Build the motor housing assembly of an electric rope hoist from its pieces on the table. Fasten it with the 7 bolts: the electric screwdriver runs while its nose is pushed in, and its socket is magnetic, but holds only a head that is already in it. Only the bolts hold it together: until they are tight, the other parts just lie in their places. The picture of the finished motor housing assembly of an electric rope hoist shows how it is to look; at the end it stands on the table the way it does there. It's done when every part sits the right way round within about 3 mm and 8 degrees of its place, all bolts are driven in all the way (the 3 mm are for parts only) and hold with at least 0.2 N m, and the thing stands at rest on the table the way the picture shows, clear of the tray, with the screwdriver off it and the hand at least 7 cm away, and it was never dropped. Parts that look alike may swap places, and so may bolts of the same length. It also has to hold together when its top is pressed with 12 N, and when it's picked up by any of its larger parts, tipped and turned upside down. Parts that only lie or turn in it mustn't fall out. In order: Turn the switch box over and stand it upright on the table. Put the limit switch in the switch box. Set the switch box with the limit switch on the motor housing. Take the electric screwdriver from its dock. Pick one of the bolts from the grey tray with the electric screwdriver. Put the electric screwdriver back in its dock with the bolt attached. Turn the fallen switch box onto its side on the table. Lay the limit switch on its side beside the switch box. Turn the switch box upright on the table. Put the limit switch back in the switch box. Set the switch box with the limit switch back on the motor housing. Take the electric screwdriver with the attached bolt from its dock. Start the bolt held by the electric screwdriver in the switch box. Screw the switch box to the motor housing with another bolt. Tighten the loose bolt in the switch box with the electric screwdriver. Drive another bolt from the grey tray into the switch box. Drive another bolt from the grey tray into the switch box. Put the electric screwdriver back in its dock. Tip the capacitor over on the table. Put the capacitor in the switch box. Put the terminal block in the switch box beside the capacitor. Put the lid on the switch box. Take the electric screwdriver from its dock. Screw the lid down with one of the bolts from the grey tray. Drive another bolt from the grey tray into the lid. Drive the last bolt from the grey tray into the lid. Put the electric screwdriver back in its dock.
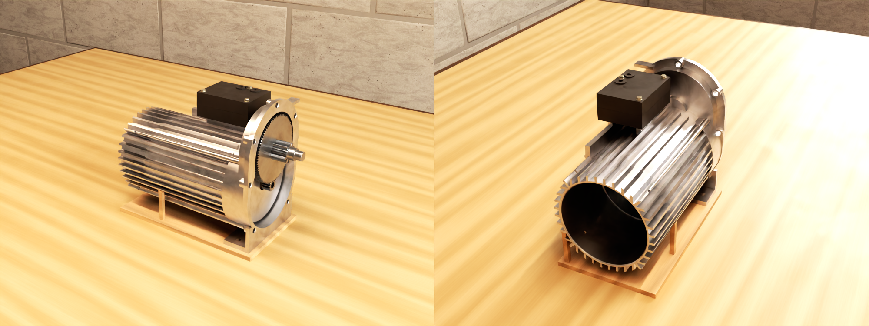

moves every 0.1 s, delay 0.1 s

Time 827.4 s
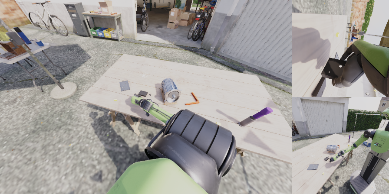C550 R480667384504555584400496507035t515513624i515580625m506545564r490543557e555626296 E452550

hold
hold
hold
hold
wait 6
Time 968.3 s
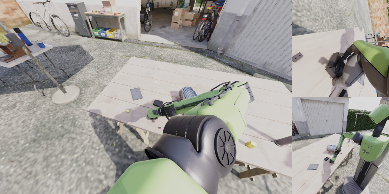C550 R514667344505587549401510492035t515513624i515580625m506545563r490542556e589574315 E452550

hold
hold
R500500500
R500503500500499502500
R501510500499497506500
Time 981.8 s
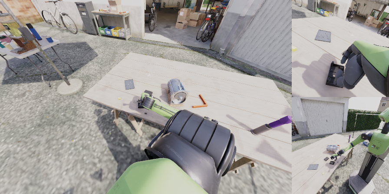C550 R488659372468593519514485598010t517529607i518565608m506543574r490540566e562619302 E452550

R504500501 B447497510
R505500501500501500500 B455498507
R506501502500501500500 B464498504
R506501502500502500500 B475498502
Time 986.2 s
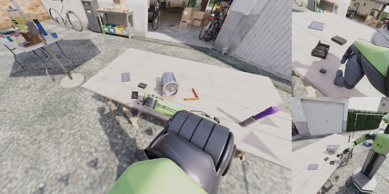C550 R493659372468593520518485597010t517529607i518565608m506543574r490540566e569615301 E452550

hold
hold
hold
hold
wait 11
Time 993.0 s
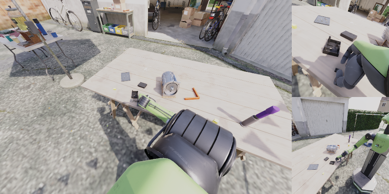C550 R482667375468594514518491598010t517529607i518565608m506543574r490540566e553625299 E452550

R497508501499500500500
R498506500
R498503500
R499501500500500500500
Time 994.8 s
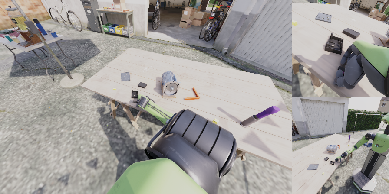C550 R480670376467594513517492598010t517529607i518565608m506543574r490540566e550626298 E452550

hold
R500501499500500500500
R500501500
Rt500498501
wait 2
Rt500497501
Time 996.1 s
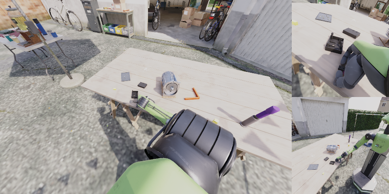C550 R480670375467594513517493598012t517527607i518565608m506543574r490540566e550626298 E452550

hold
hold
Rt500501500
R500500501
hold
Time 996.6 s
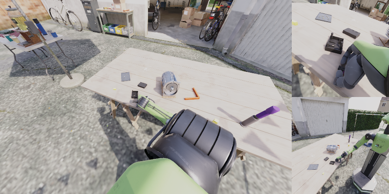C550 R480670375467594513517493598011t518528607i518565608m506543574r490540566e550626298 E452550

hold
R500500500
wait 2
Ri500499500
R500500500t500505500i500495500
hold
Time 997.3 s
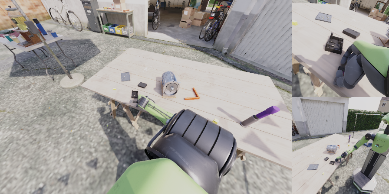C550 R480670376467594513517492598010t518529607i518565608m506543574r490540566e550626298 E452550

Ri501495500
Rt500502500i501495500
hold
Rt500502500
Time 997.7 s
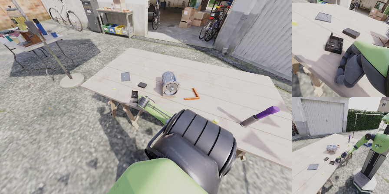C550 R480670376467594513517492598002t518534607i519559608m506543574r490540566e550626298 E452550

Rt500503500
hold
Rt500499499i500498499
Rt500501498i500496498m500500498r500500498
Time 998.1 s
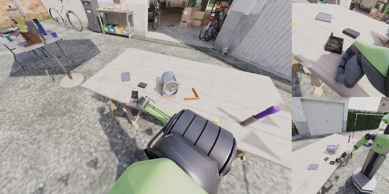C550 R480670376467594513517492598000t518536607i519557608m506543574r490540566e550626298 E452550

Rt501503497i501495497m500500497r500500497
Rt501505498i501495498m500500497
Rm500500497r500500497
Rt500505498m500500497r500500497
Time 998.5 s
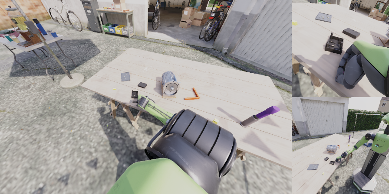C550 R480670376467594513517492598000t518535606i519555607m507543572r490540563e550626298 E452550

Rm500500497
Rm500500497r500501497
Rm500500497
Rm500500497r500501497
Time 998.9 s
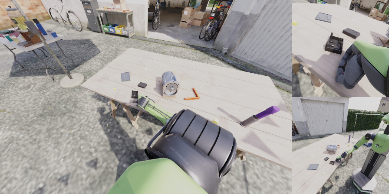C550 R480670376467594513517492598000t518535606i519555608m507543568r490541560e550626298 E452550

Rm500500497r500501498
R500498500m500501498r500501498
R500495499m500501498r500501499
R500489499501500500500m500501499r500501499
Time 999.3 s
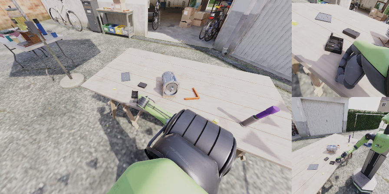C550 R480670376467594513517492598000t517535607i519555608m507544564r490542557e550626298 E452550

R500484499501501499500
R499478500502501499500
R499475501502501499500
R499484500
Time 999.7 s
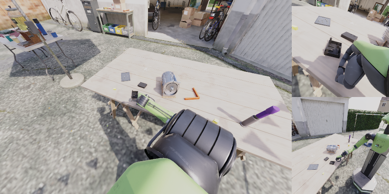C550 R480663376468594515518490598000t517535607i519555608m507545563r490543556e552625300 E452550

hold
R500500500500500500500
hold
hold
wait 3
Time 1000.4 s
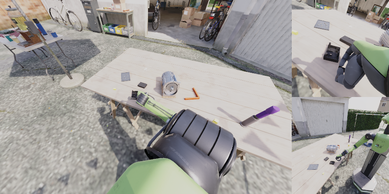C550 R480659376469594516519489598000t517535607i519555608m507545563r490543556e552624301 E452550

R500499500
R501495505501499497500
R502489512501498492500
R503484518501497488500
R504479522501496485500
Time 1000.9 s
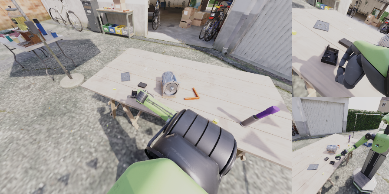C550 R481656379476596517516487598000t517535607i519555608m507545563r490543556e550624304 E452550

R507475522500496483500
R509474520499496483500
R508476517499497486500
R507481513499498490500
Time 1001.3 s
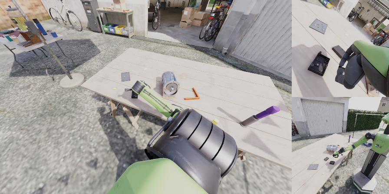C550 R485646388499599516506484599000t517535607i519555608m507545563r490543556e543621313 E452550

R504489507
R502496502500500498500
Rt501504498
hold
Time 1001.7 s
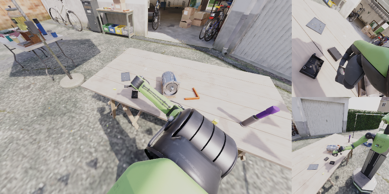C550 R487642391506599515504485599000t517535607i519555608m507545563r490543556e540618317 E452550

hold
R500502499
R500508499e500509500
R499516500e499518500
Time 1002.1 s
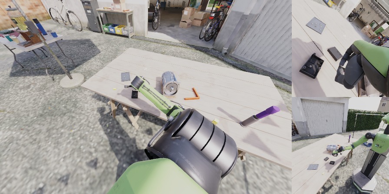C550 R487643391506599515504485599000t518535607i519555608m507545563r490543556e541618317 E452550

R499522500e499523500
R499523500e500523500
R499521500e500521500
R500514500
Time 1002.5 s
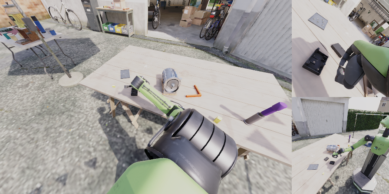C550 R487643391506599515504485599000t518535607i519555608m507545563r490543556e541617317 E452550

hold
R500501499
Rt500504498r500500501
hold
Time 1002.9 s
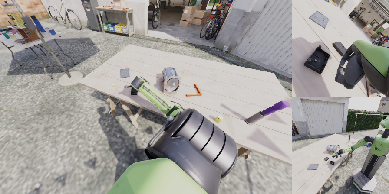C550 R487643391506599515504485599000t518535607i519555608m507545563r490543556e541618317 E452550

hold
hold
hold
hold
hold
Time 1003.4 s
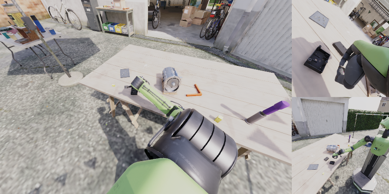C550 R487643391506599515504485599000t518535607i519555608m507545563r490543557e541619316 E452550

hold
hold
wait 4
R500501500e499504501
R500504500
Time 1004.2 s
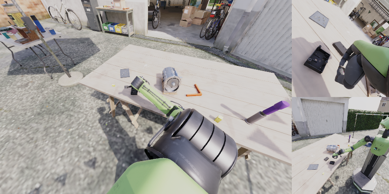C550 R487643391506599515504485599000t518535607i519555608m507545563r490543557e541618316 E452550

R499507500e499509501
R499507500
hold
hold
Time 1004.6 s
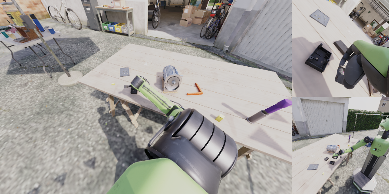C550 R487642391506599515504485599000t518535607i519555608m507545563r490543557e540618317 E452550

hold
hold
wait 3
R496500500500500500500
R487501501498499502500
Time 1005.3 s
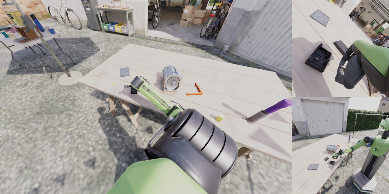C550 R486643391506599515504485599000t518535607i519555608m507545563r490543557e540618317 E452550

R481502501498498503500
R481503501498498502500
R485505502498498502500
R488506502498499502500
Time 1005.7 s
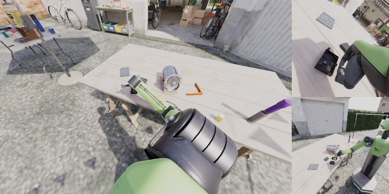C550 R479644391502599511502489599000t518535607i519555608m507545563r490543557e534620317 E452550

R492509501499499502500
R495510501
R497509500499500501500
R499505500
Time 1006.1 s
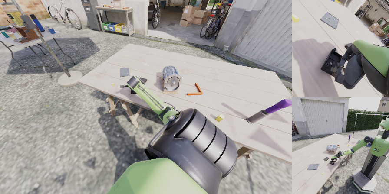C550 R476648392499600510501490600000t518535607i519555608m507545563r490543557e531621316 E452550

R500501500500500500500
hold
hold
hold
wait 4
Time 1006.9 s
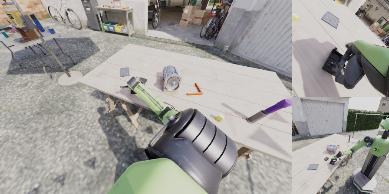C550 R476648392499600509501491600000t518535607i519555608m507545563r490543557e530621316 E452550

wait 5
Ri501495497
hold
hold
hold
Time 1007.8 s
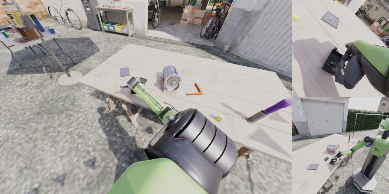C550 R476648392499600509501491600000t518534607i519555608m507545563r490543557e530621316 E452550

hold
hold
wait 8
R500503500
R499506500500499500500
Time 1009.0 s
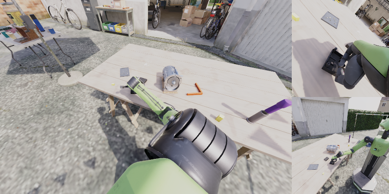C550 R476648392499600509501491600000t518534607i519555608m507545563r490543557e530621316 E452550

R499507500
R500506500
R500505499
R500503499500500500500
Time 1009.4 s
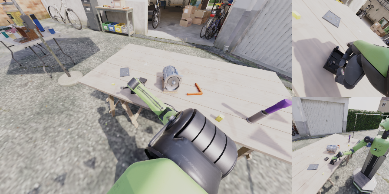C550 R476651392499600509500491600000t518534607i519555608m507545563r490543557e530621315 E452550

hold
hold
hold
hold
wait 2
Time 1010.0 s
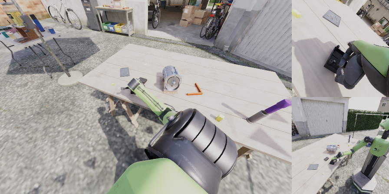C550 R476652392499600509500491600000t518534607i519555608m507545563r490543557e531621315 E452550

R499500500
R499501500
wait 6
R500500499
hold
R500499499
Ri501496498
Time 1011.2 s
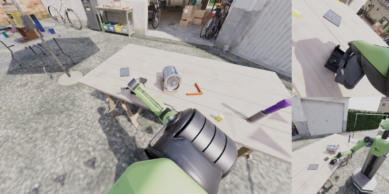C550 R475652392499600509499491600000t518534607i519555608m507545563r490543557e531622315 E452550

hold
hold
hold
hold
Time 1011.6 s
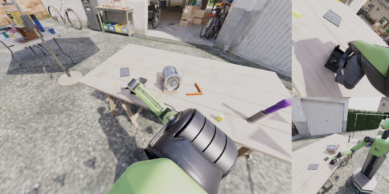C550 R475652391499600509500491600000t517534607i520555608m507545563r490543557e531622315 E452550

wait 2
Rm500500501
R500500499t501504498
R500500498
R500500498
Ri500497498
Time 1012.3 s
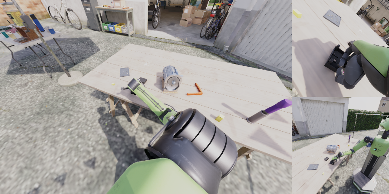C550 R476652391499600509500491600000t518534607i520555608m507545564r490543557e531622315 E452550

R500500499
hold
hold
Rt500505498i500496498
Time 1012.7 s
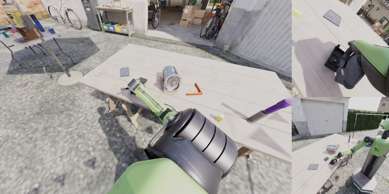C550 R476652391499600509500491600000t518534607i519555607m507545564r490543557e531622314 E452550

hold
Rm500500499
hold
Rt501503499i501497499
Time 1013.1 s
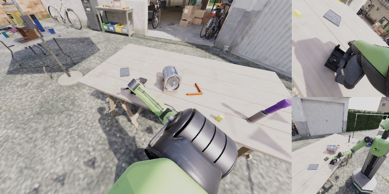C550 R476652391499600509500491600000t518534607i519555608m507545563r490543557e531622314 E452550

Rt500501500i500499500m500500501
Rt500499500i500501500
Ri500502500
Rt500499500
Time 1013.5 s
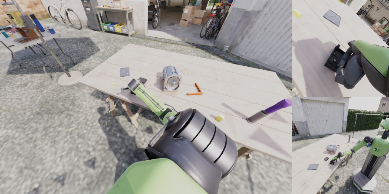C550 R476652391499600509500491600001t518534607i519555608m507545564r490543557e531622314 E452550

Rt500501500i500503500m500499504r500498504
Rm500500506r500499505
Rm500500506r500499505
Rt500501499m500500506r500499505
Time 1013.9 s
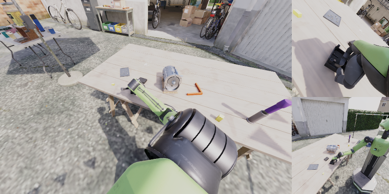C550 R476652391499600509500491600002t518534607i519558608m507544569r490542561e531622314 E452550

Rr500499504
hold
Rt499499500i499502500
Rr500500501
Rt500498500
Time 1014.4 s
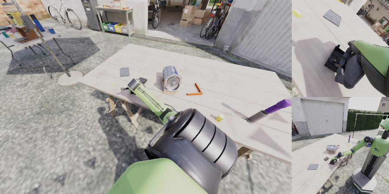C550 R476652391499600509500491600002t518535606i519559608m507544574r490541565e531622314 E452550

R499498500m500500501
R499496500t500498500i500501500
R500491500
R501486500501501499500i500501500
